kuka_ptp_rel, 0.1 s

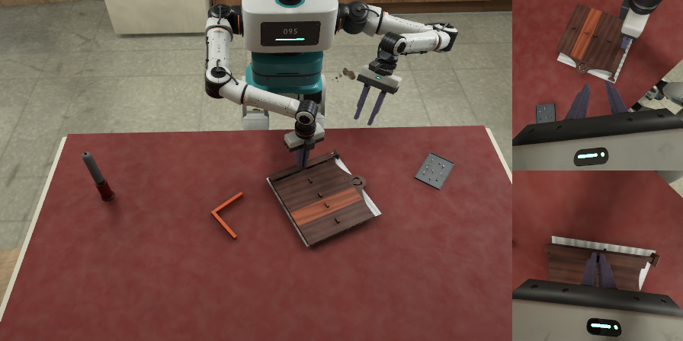R joints 86 4 -96 75 -92 83 48, 468 37 55, 0 0 -100, -41 91 0, 7. L joints 64 75 -45 134 -91 86 22, 397 245 208, 35 -24 -91, -57 -82 0, 39. Torso joints 308. Base. Camera 1407 -113 1235, -61 -1 -79, 1 100 -2

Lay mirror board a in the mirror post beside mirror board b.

R: PTP_REL {A1 -0.20, A2 0.00, A3 -0.15, A4 0.06, A5 -0.16, A6 -0.20, A7 0.09}
R: GRIP(0.0)
